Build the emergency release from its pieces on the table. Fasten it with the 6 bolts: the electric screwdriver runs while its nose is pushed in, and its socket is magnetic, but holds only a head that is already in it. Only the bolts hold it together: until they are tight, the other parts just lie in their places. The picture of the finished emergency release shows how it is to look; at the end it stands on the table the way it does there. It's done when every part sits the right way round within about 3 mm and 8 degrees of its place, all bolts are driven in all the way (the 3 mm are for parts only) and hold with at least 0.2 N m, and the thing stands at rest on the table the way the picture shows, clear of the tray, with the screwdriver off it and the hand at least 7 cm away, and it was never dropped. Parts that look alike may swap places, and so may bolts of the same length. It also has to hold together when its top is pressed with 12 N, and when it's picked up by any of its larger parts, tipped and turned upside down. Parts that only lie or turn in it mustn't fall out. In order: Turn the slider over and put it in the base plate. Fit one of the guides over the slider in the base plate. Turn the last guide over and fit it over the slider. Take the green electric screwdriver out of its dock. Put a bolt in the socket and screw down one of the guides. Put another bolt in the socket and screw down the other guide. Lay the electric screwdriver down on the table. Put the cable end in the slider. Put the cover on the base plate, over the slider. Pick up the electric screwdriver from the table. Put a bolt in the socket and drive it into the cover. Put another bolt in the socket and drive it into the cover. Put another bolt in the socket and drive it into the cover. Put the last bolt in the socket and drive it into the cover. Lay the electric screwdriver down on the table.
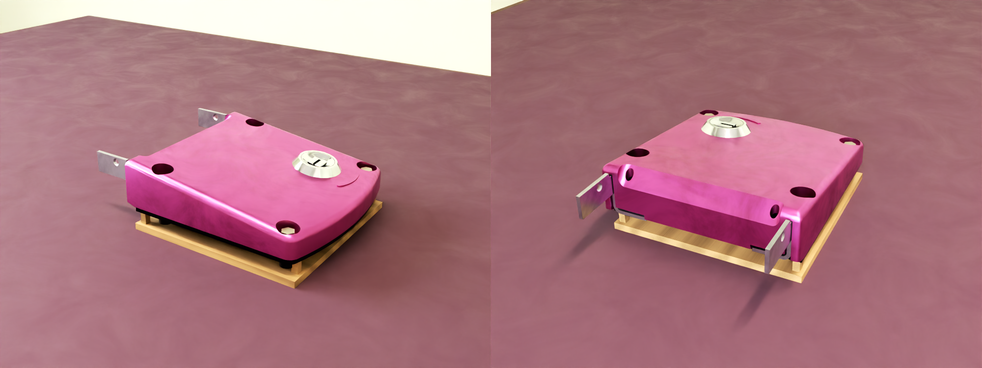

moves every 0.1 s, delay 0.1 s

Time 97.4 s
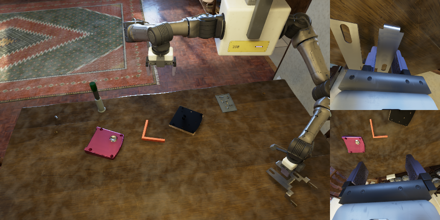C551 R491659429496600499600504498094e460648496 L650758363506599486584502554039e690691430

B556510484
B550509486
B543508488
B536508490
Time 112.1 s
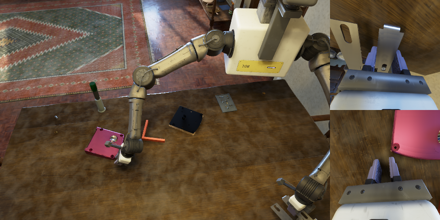C551 R435767382446584495495502600022e471682453 L642758323505599486588503548039e688692386

R534501491500486500500
R533501491500488500500
R532501492500490499500
R533500491500491499500
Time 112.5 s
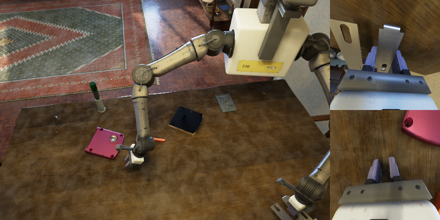C551 R450768379448584485475502597022e470681454 L642758323505599486588503548039e688692386

R533500490500490500500
R534500490500491500500
R534500492500492500500
R534500492500493500500
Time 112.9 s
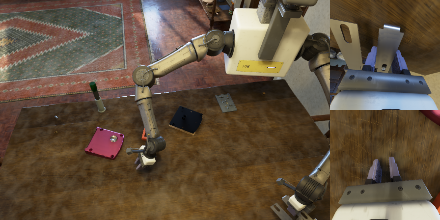C551 R466768375451584478461502592022e472683452 L642758323505599486588502548039e688692386

R534500491500494500500e506502489
R535500490500494500500
R534500490500495500500
R533501492500496499500
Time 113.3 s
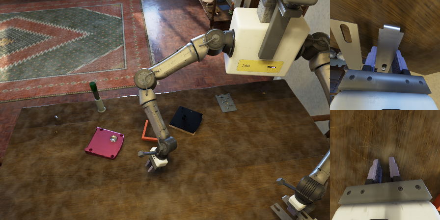C551 R478768371453584473454502589022e474684449 L642758323505599486588503548039e688691386

R532500493500496499500
R531500493500496500500
R532500493500496500500
R534500492500497500500
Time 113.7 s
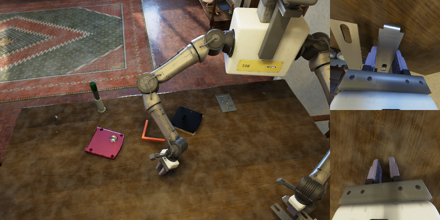C551 R492768368455584471448502586022e477687444 L642758323505599486588503548039e688691386

R535500492500497500500
R536500491
R534500492500498500500
R534500493500498500500e514506482
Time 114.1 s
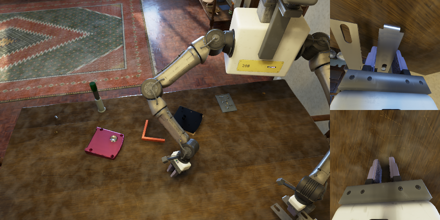C551 R508768365456584469445502583022e483691436 L642758323505599486588502548039e688691386

R534500493500498500500
R533500493500498500500
R531500493
R531500493500499500500
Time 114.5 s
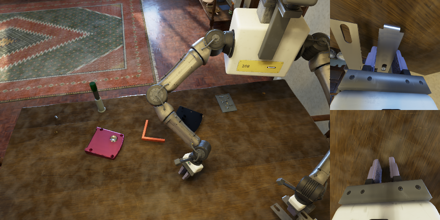C551 R521768362457584468443502582022e488693431 L643758323505599486588502548039e688692386

R533500492500499500500
R534500492500499500500
R534500492500499500500
R533500493500499500500
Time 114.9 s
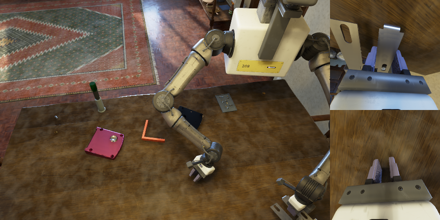C551 R534768359458584467441502581022e496697424 L642758323505599486588502548039e688692386

R533499493
R532499493500499500500
R529499492
R524500494
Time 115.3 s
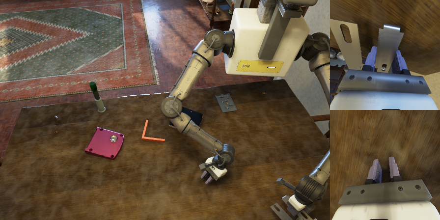C551 R548768356458584467440502580022e505700418 L642758323505599486588502548039e688692386

R519500495
R513500497
R509500498
R505500499
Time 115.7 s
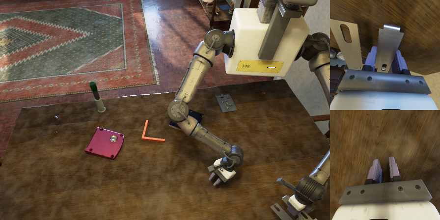C551 R556768354458584467440502580022e512702415 L643758323505599486588502548039e688692386

hold
hold
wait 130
R500499500
R500498500
